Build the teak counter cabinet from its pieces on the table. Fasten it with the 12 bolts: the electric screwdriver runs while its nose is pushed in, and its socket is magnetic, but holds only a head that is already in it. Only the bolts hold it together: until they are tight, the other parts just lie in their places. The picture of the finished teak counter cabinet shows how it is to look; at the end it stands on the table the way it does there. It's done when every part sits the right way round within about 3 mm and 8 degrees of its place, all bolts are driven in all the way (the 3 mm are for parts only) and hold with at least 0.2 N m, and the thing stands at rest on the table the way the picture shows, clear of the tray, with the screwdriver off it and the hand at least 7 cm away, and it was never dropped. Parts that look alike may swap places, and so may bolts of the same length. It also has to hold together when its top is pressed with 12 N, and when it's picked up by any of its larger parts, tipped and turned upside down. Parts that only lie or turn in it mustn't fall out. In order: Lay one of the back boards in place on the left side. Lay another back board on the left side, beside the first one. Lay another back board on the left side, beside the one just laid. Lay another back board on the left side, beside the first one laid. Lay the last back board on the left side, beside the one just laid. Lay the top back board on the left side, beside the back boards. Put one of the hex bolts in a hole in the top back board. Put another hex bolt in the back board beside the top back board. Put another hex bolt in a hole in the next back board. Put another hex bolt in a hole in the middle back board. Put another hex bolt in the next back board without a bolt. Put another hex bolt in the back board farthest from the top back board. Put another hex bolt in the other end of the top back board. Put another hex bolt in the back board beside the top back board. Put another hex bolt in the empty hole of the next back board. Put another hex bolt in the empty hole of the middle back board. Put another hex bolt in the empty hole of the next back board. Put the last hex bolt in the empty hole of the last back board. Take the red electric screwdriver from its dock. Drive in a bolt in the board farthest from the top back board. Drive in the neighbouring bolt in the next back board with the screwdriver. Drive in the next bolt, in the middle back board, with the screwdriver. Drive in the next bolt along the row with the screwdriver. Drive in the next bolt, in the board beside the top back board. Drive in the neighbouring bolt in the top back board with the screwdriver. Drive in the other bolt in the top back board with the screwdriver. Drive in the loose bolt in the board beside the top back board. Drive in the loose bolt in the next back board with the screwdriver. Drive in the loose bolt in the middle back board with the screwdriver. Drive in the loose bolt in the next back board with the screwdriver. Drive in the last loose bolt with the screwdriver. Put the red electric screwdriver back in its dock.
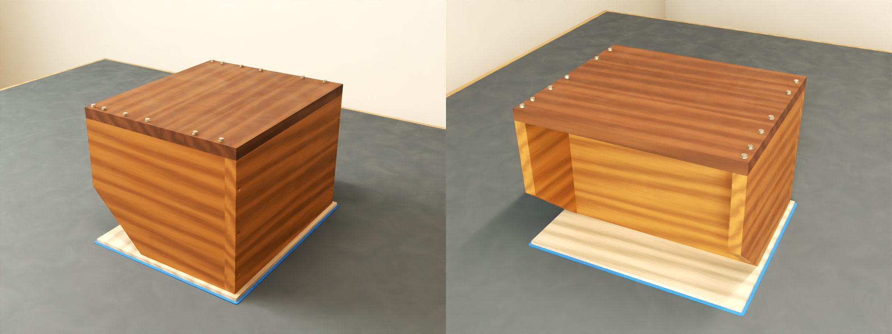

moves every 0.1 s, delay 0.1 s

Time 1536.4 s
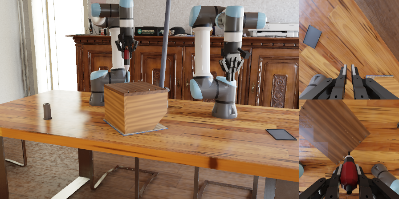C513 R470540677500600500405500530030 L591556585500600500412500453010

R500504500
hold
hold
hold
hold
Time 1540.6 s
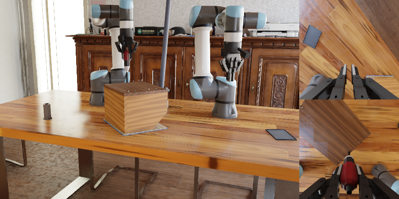C513 R470542677500600500405500530030 L591556585500600500412500453010

hold
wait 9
R500500500
R500492500
R501488501
R503486502
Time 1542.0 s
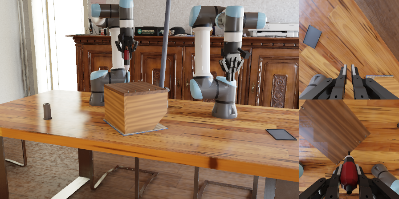C513 R470540677500600500405500530030 L591556585500600500412500453010

R509488504
R516493508
R518498509
R515502507
R508503504
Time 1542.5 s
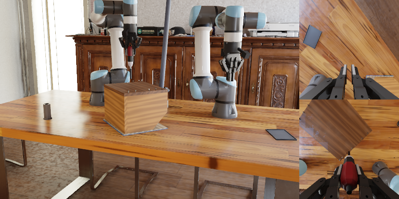C513 R476536680500600500405500530030 L591556585500600500412500453010

R503502502
R501501501
hold
hold
hold
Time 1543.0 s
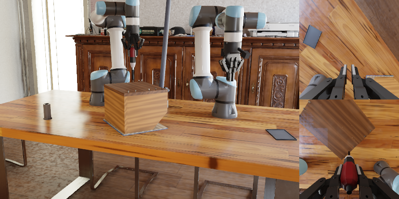C513 R478538681500600500405500530030 L591556585500600500412500453010

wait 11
R500500500
R500502500
R500503500
R500504500
R500505500
R500506500
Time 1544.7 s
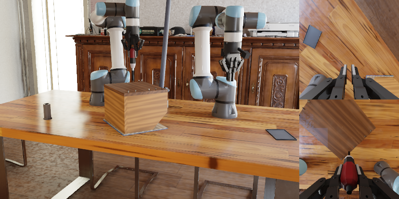C513 R478539681500600500405500530030 L591556585500600500412500453010

R500506500
hold
hold
hold
hold
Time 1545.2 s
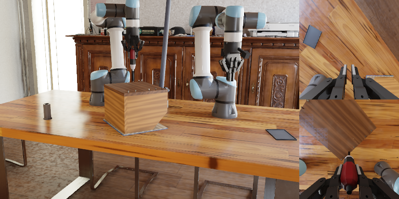C513 R478540681500600500405500530030 L591556585500600500412500453010

hold
R500504501
hold
hold
hold
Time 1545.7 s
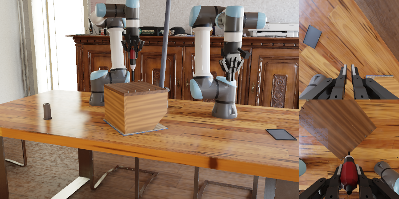C513 R478540681500600500405500530030 L591556585500600500412500453010

R500504500
hold
R500504500
hold
hold
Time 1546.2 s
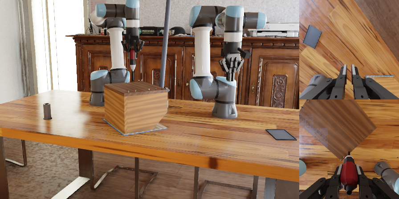C513 R478541681500600500405500530030 L591556585500600500412500453010

hold
hold
hold
hold
hold
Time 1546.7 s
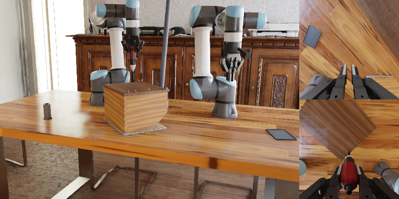C513 R478541681500600500405500530030 L591556585500600500412500453010

R500504500
hold
R500504500
hold
hold
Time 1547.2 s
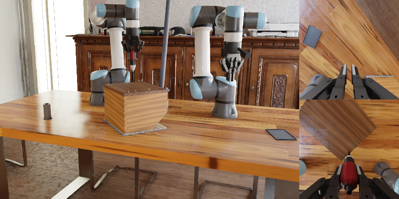C513 R478541681500600500405500530030 L591556585500600500412500453010

R500504500
hold
hold
R500504500
hold
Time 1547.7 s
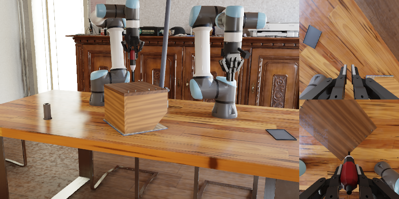C513 R478541681500600500405500530030 L591556585500600500412500453010

R500504500
hold
hold
R500504500
hold
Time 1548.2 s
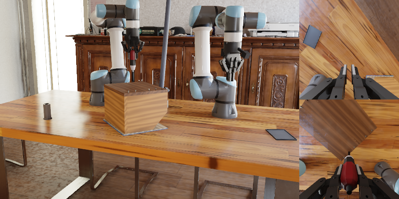C513 R478541681500600500405500530030 L591556585500600500412500453010

R500504501
hold
R500504500
R500505500
hold
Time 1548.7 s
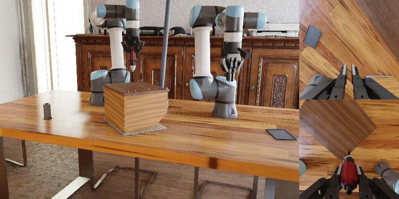C513 R478542681500600500405500530030 L591556585500600500412500453010

hold
hold
hold
R500505500
hold
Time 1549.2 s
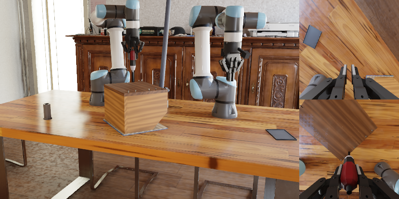C513 R478542681500600500405500530030 L591556585500600500412500453010

hold
R500504500
hold
hold
hold
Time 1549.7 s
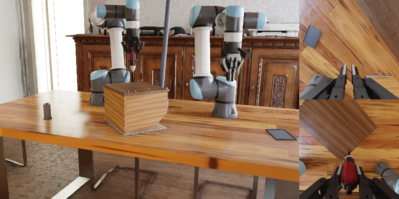C513 R478542681500600500405500530030 L591556585500600500412500453010

hold
hold
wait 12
R500501500
R500494500
R500488501
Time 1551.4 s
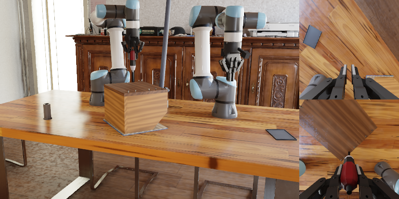C513 R478542681500600500405500530030 L591556585500600500412500453010

R502486502
R508488505
R516493508
R518497509
R514501508
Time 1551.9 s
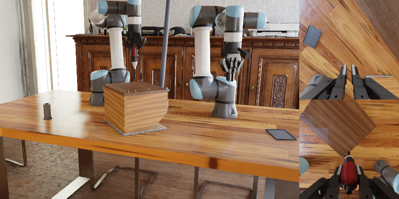C513 R483536684500600500405500530030 L591556585500600500412500453010

R509503505
R505502503
R501501501
R500501500
hold
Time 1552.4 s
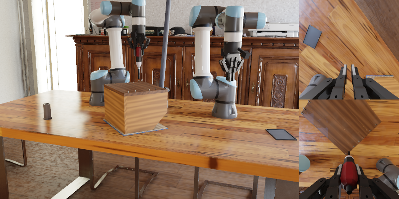C513 R486537686500600500405500530030 L591556585500600500412500453010

hold
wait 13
R501500500
R501502500
R500504499
R500505499
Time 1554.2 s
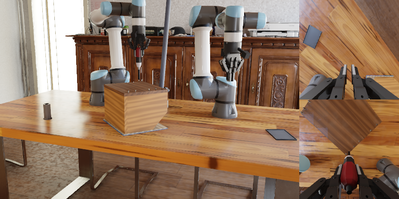C513 R486538686500600500405500530030 L591556585500600500412500453010

R500505500
R500506501
hold
R500503500500500500500
R500503500
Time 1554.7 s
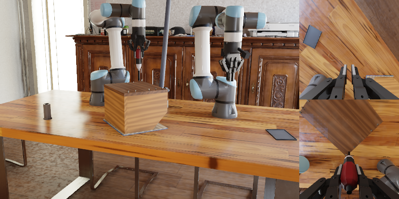C513 R486540686500600499405500530030 L591556585500600500412500453010

R500504500
hold
hold
R500504501
hold
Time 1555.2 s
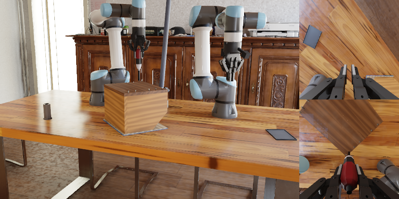C513 R486540686500600500405500530030 L591556585500600500412500453010

R500504500
R500504500
hold
hold
R500504500
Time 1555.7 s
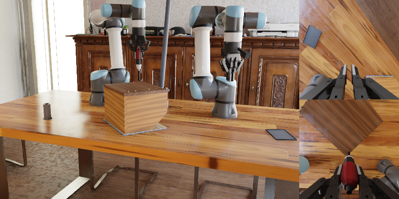C513 R486541686500600500405500530030 L591556585500600500412500453010

hold
hold
hold
hold
hold
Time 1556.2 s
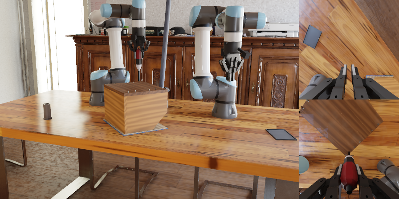C513 R486541686500600500405500530030 L591556585500600500412500453010

hold
hold
R500504500
hold
R500504501
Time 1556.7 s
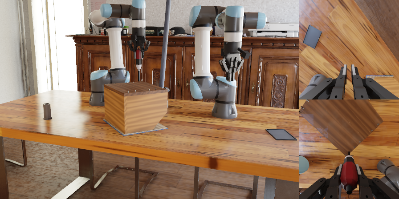C513 R486541686500600500405500530030 L591556585500600500412500453010

hold
R500504500
R500504500
hold
hold
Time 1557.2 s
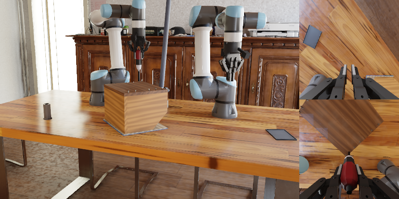C513 R486541686500600500405500530030 L591556585500600500412500453010

R500504500
hold
R500504500
hold
R500504500
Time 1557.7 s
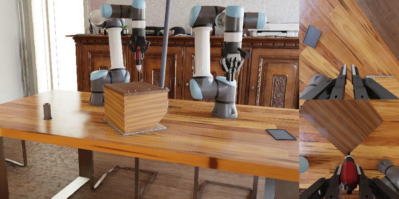C513 R486541686500600500405500530030 L591556585500600500412500453010

hold
R500504501
hold
R500504500
R500504500
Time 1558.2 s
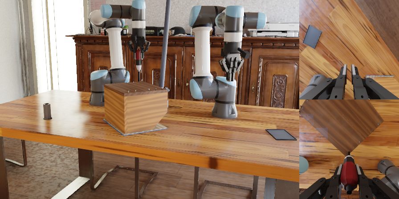C513 R486542686500600499405500530030 L591556585500600500412500453010

hold
R500504501
hold
R500504500
hold
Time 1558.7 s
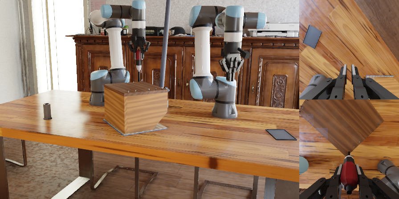C513 R486542686500600499405500530030 L591556585500600500412500453010

R500504500
hold
hold
R500505500
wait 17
R500502501
R499494501
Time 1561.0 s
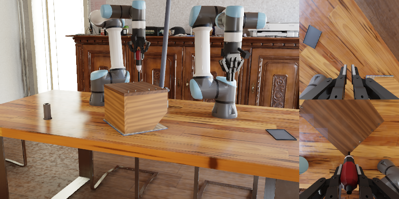C513 R486542686500600500405500530030 L591556585500600500412500453010

R500488501
R504487502
R508489503
R511494505
R511499505
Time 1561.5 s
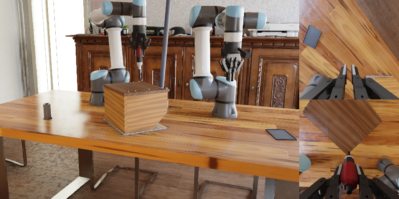C513 R488537687500600500405500530030 L591556585500600500412500453010

R506501503
hold
R500500500
hold
hold
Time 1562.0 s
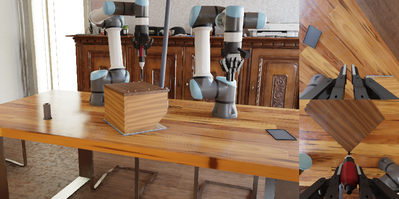C513 R491537688500600500405500530030 L591556585500600500412500453010

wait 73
R500501500
R500504500
R500506500
R500507500
R500508500
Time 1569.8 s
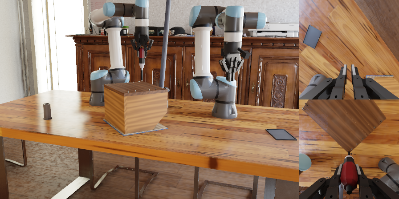C513 R491540688500600500405500530030 L591556585500600500412500453010

R500507500
R500504500
hold
hold
hold
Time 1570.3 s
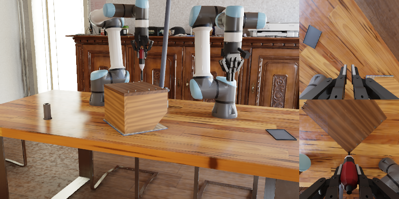C513 R491540688500600500405500530030 L591556585500600500412500453010

R500504500
hold
R500504500
hold
R500504500
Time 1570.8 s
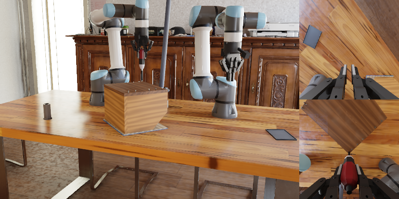C513 R491541688500600500405500530030 L591556585500600500412500453010

hold
R500504500
hold
R500504500
hold
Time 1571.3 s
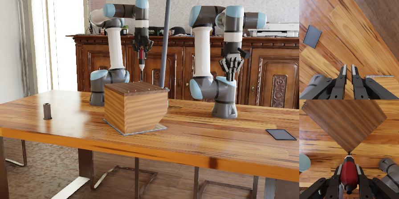C513 R491541688500600500405500530030 L591556585500600500412500453010

hold
hold
hold
hold
hold
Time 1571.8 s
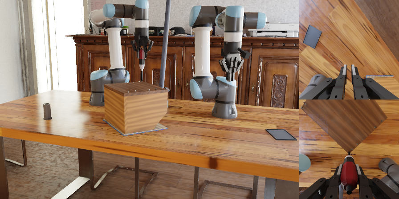C513 R491541688500600500405500530030 L591556585500600500412500453010

R500504500
hold
R500504500
hold
R500504500
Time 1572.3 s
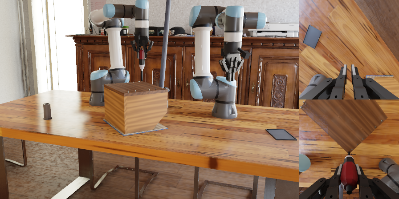C513 R491541688500600500405500530030 L591556585500600500412500453010

hold
R500504500
hold
R500504500
R500505500
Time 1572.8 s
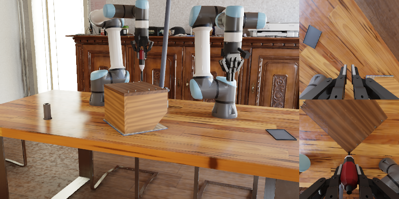C513 R491541688500600500405500530030 L591556585500600500412500453010

hold
hold
hold
hold
hold
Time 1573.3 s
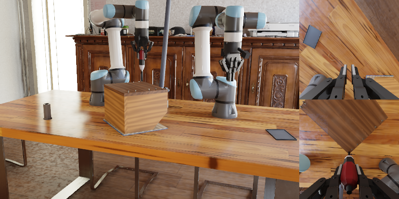C513 R491542688500600500405500530030 L591556585500600500412500453010

hold
hold
R500504500
hold
R500504500
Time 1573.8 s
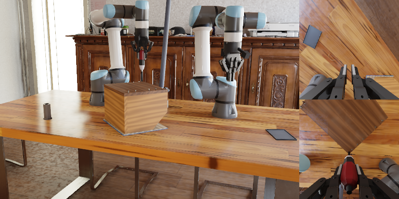C513 R491542688500600500405500530030 L591556585500600500412500453010

hold
R500504500
hold
R500504500
hold
